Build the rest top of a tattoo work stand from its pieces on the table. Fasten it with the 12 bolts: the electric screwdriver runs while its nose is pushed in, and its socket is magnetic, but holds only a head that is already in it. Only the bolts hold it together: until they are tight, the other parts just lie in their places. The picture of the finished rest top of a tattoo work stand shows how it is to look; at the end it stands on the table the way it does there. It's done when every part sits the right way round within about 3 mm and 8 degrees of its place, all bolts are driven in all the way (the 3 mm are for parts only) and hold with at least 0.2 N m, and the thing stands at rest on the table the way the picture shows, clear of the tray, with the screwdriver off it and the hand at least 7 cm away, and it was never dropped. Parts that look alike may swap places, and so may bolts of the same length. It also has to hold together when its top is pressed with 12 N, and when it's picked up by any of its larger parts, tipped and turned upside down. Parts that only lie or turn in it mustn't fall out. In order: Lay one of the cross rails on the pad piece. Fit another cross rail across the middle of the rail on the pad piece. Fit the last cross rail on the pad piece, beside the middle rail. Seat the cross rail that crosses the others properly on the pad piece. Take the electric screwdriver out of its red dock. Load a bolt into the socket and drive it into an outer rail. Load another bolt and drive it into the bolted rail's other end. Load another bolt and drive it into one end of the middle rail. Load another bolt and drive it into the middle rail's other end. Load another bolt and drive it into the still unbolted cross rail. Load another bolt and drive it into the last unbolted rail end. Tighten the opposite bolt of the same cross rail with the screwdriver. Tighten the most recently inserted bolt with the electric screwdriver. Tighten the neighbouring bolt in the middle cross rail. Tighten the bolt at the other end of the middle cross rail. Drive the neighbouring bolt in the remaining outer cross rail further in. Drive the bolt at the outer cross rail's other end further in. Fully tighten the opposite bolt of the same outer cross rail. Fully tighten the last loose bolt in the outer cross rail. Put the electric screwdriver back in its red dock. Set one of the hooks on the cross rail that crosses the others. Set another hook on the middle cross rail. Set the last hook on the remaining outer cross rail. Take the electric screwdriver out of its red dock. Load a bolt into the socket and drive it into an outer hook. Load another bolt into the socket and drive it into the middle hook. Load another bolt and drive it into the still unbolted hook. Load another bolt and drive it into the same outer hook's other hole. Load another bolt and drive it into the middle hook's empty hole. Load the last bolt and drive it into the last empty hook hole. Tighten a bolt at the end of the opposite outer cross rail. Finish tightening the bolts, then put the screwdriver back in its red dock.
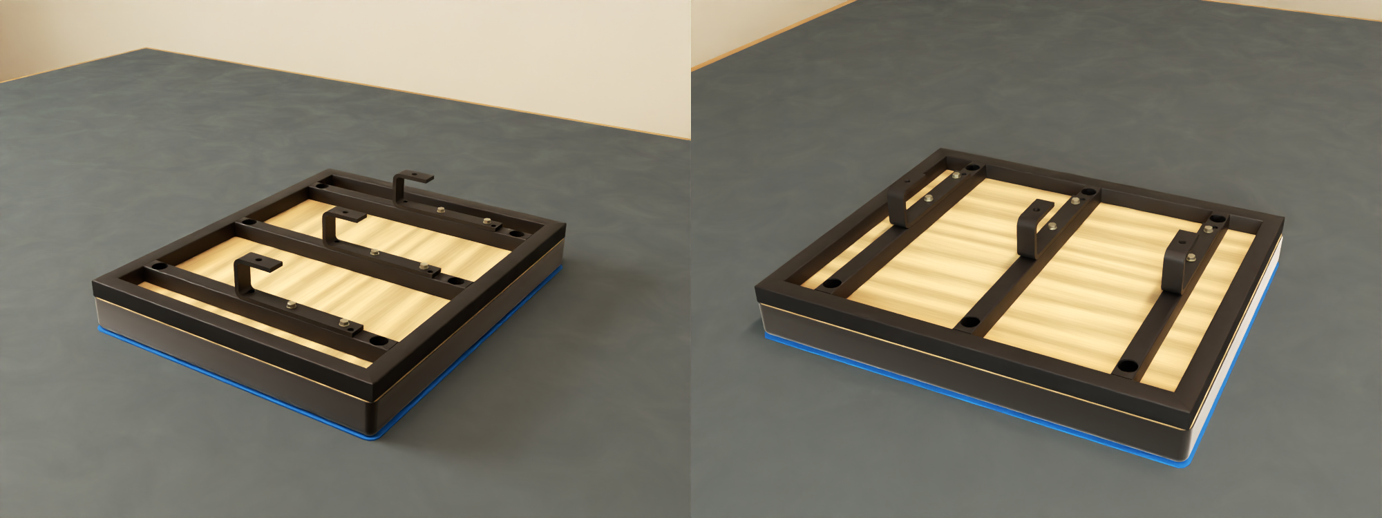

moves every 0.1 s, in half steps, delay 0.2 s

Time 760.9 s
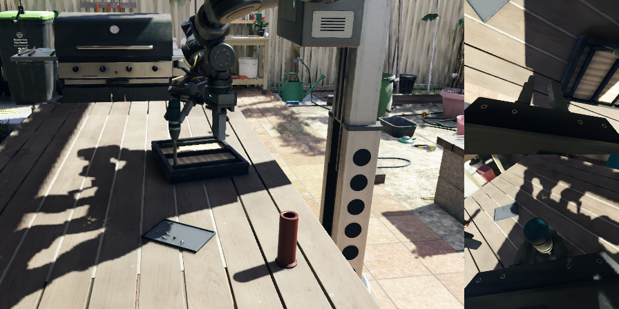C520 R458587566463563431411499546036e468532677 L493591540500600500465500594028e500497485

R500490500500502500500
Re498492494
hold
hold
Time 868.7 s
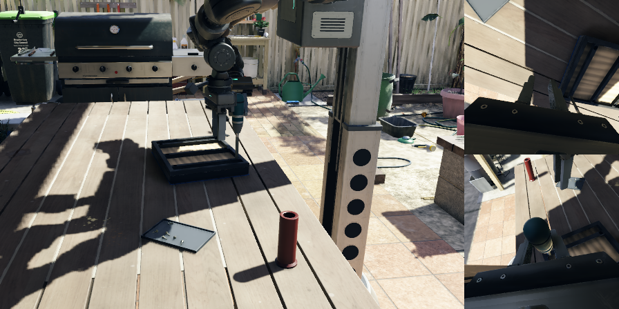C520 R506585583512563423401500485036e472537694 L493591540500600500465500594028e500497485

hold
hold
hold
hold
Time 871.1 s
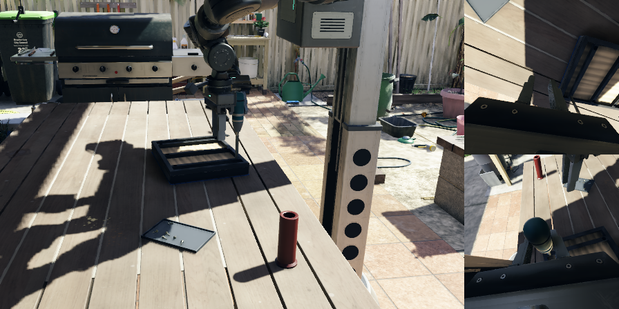C520 R506585583520564426403500474036e469533693 L493591540500600500465500594028e500498485

hold
R500510500
R500524500500502500500
R500512502
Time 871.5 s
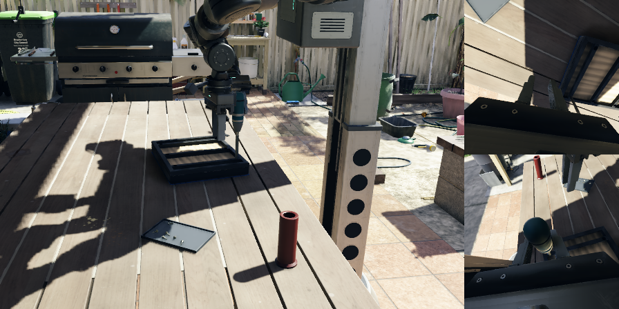C520 R506585582520564426403500474036e469533693 L493591540500600500465500594028e500498485

R500488502
R500482500500502500500
hold
hold
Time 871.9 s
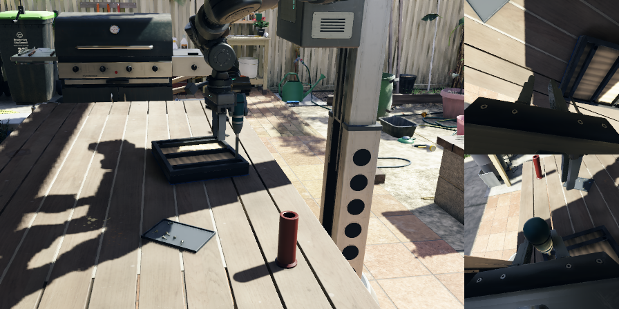C520 R506585583519564425403500475036e469534693 L493591540500600500465500594028e500498485

hold
hold
hold
hold
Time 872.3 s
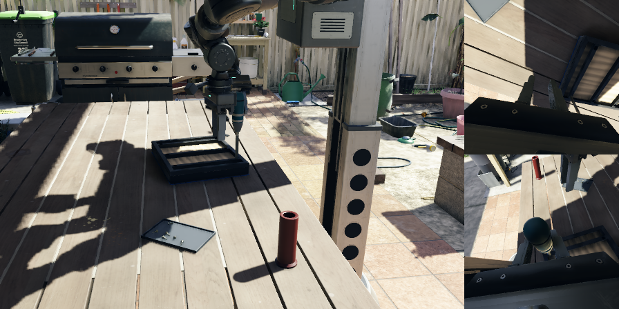C520 R506585582519564425403500476036e469533693 L493591540500600500465500594028e500498485

hold
R500510502500502500500
R500522502
R502514502498502500500
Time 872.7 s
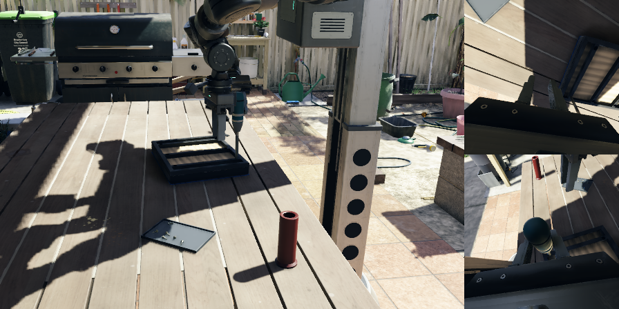C520 R506585582518564425403500476036e469534693 L493591540500600500465500594028e500498485

R502490500
R500482500500502500500
hold
R500492500500502500500
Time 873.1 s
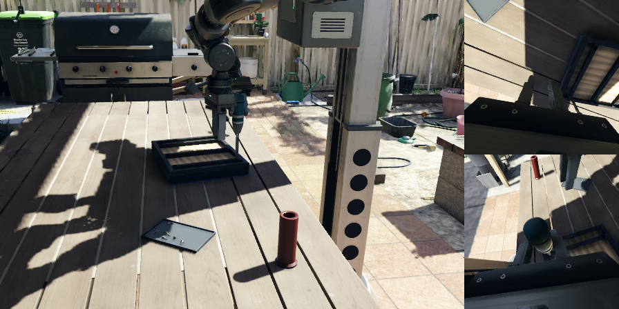C520 R506586583517563425403499477036e470535693 L493591540500600500465500594028e500498485

R502498500
hold
hold
hold
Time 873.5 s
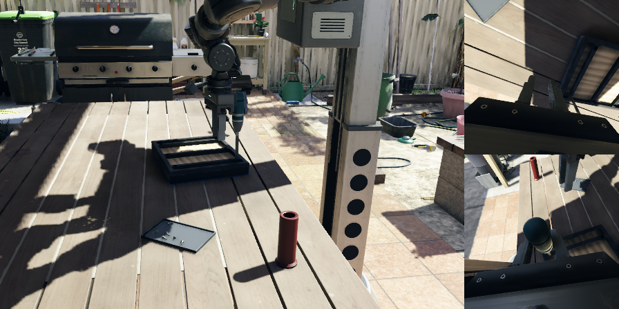C520 R506585582517564425402500478036e470534693 L493591540500600500465500594028e500498485

hold
R500510500
R500524500500502500500
R500512502
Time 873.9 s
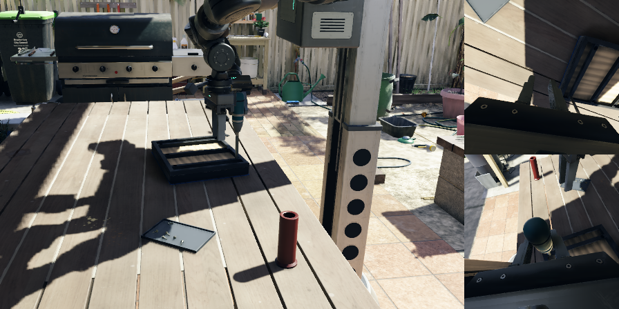C520 R506585582517564425402500478036e470535693 L493591540500600500465500594028e500498485

R500488502498502500500
R498482500
R500488500500502500500
R500494500500502500500
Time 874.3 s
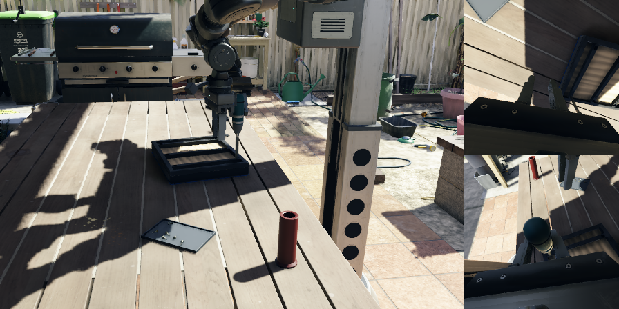C520 R506585582516563424402499479036e470535693 L493591540500600500465500594028e500498485

hold
hold
hold
hold
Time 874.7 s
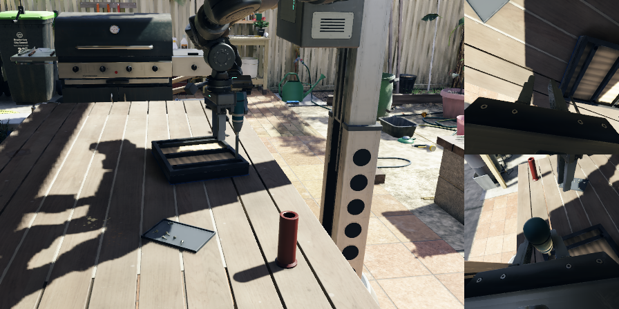C520 R506585582515564424402499480036e470535693 L493591540500600500465500594028e500498485

hold
hold
R500500502
R500514502
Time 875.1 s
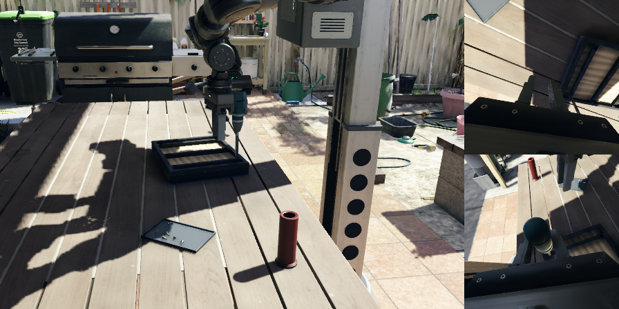C520 R506585582515564424402500480036e470535693 L493591540500600500465500594028e500498485

R500524502500502500500e508512501
R500508502
R500488502500502500500
R500486500500502500500
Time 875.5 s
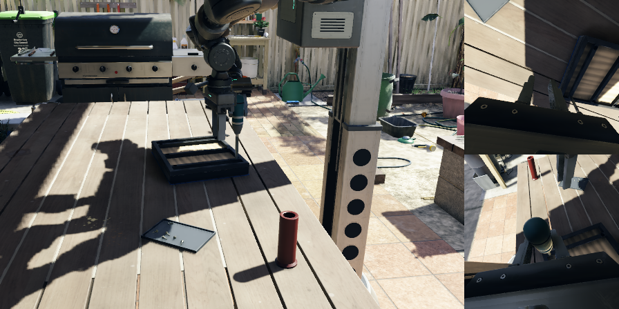C520 R506586583514563424402500481036e471536693 L493591540500600500465500594028e500497485

hold
hold
hold
hold
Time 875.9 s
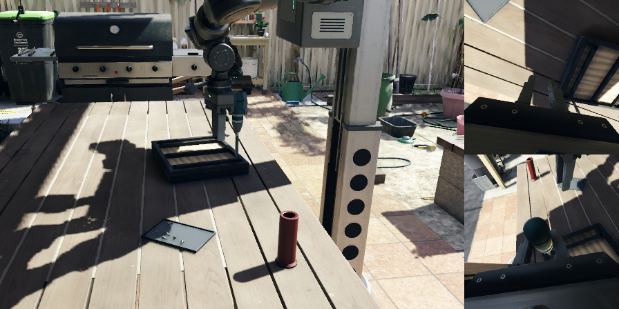C520 R506585582514564424402500482036e470535693 L493591540500600500465500594028e500498485

hold
hold
R500500500500502500500
R500512500
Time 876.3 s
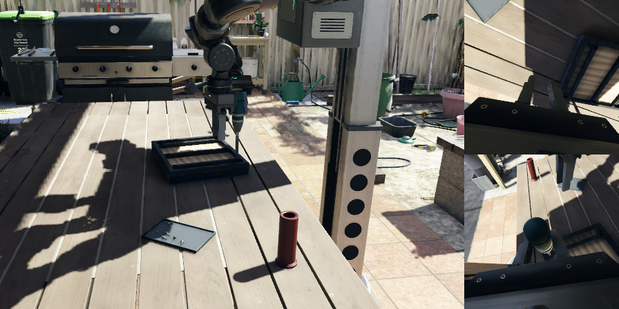C520 R506585582514564424402500482036e470535693 L493591540500600500465500594028e500498485

R500522502
R500506502500502500500
R500486502
R500484500500502500500
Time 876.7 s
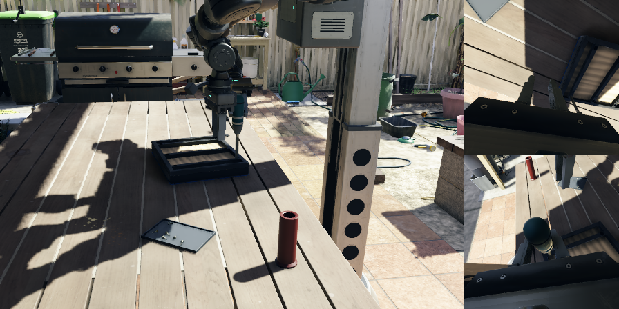C520 R506587582513563424401500483036e471537694 L493591540500600500465500594028e500497485

R500488500500502500500
hold
hold
hold
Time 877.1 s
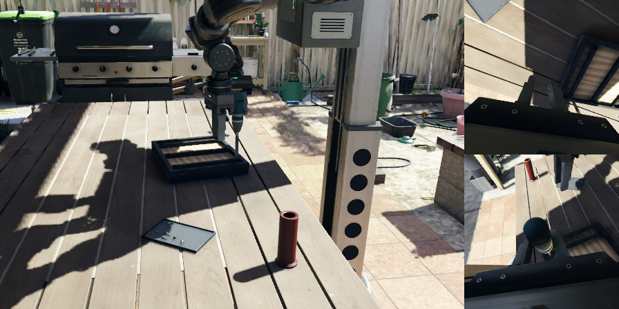C520 R506585582512564424401500484036e471536693 L493591540500600500465500594028e500498485

R500498500
hold
R500500500
R500512500
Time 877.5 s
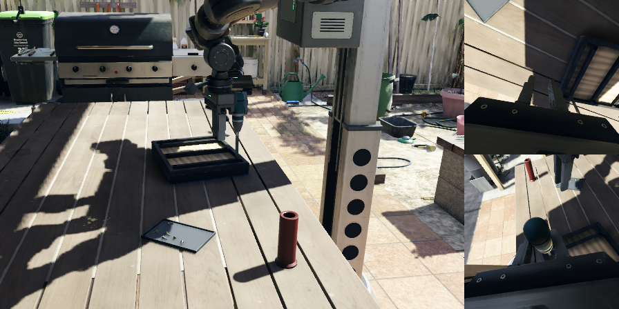C520 R506585582512564424401500484036e471536693 L493591540500600500465500594028e500498485

R500524502500502500500
R500510502
R500486502500502500500
R500482500500502500500
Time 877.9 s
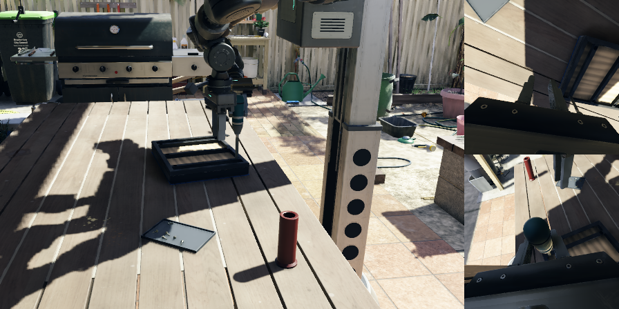C520 R506587582511563423401499485036e472538694 L493591540500600500465500594028e500497485

hold
R500496500500502500500
hold
hold
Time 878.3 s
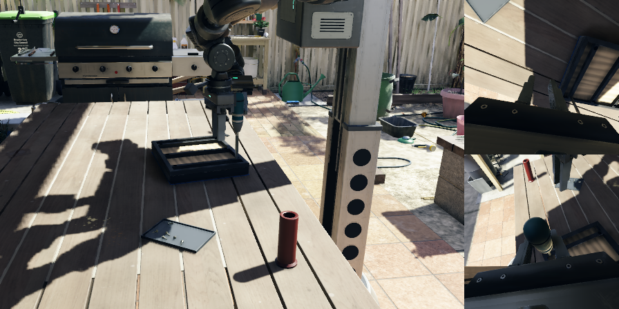C520 R506585582510564424401500486036e471537693 L493591540500600500465500594028e500498485

hold
hold
R502498502500498500500
R504498502500486500500
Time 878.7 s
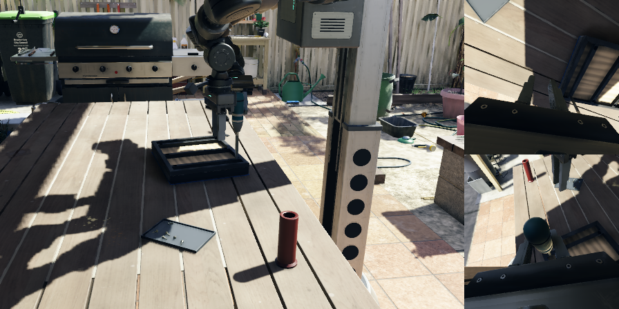C520 R506585582510564424401500487036e471537693 L493591540500600500465500594028e500498485

R504498502500472500500
R502498502500476500500
R500498502500488500500
hold
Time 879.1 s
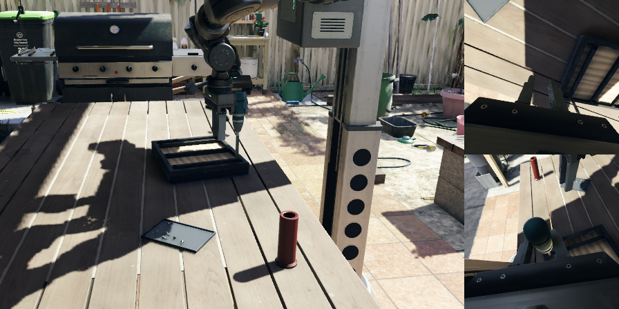C520 R506585582519564425403500475036e470534693 L493591540500600500465500594028e500498485

hold
hold
hold
R500510500
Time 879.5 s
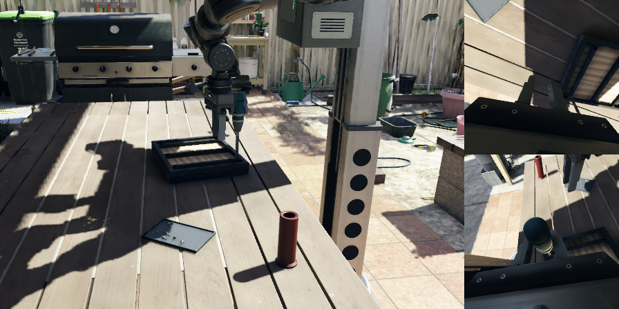C520 R507585583521564426404500473036e469533693 L493591540500600500465500594028e500498485

R500524500
R500512500500502500500
R500488502
R498482502500502500500
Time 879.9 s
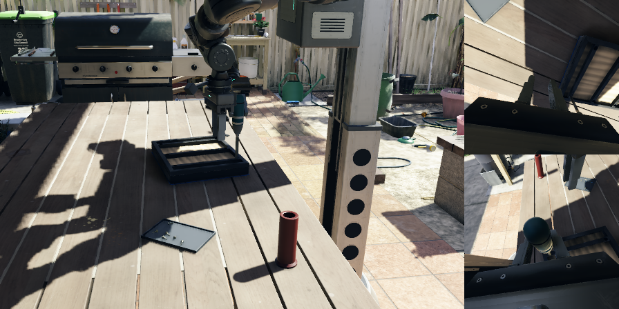C520 R507587582521564426404500473036e470535693 L493591540500600500465500594028e500497485

R500488500500502500500
R500494500500502500500
hold
hold
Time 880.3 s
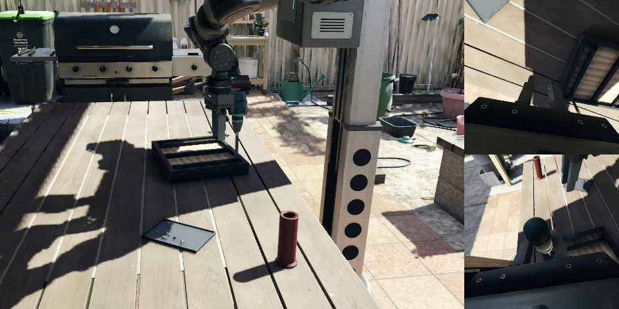C520 R506585582519564425403500475036e469534693 L493591540500600500465500594028e500498485

hold
hold
hold
R500510500
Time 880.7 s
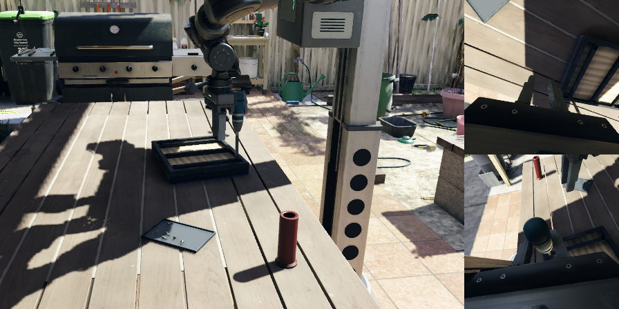C520 R506585582519564425403500475036e469534693 L493591540500600500465500594028e500498485

R500526500500502500500
R502516502
R500490502
R500480500500502500500
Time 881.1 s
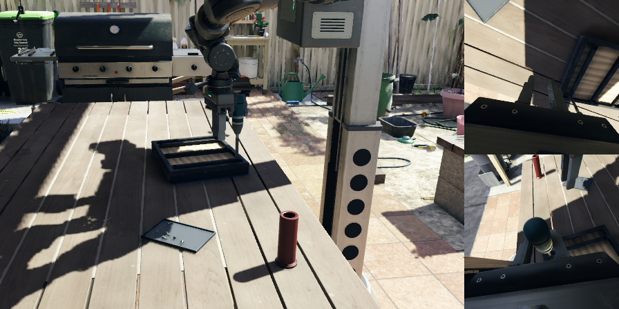C520 R506587582519564425403500476036e471536693 L493591540500600500465500594028e500497485

hold
hold
hold
hold
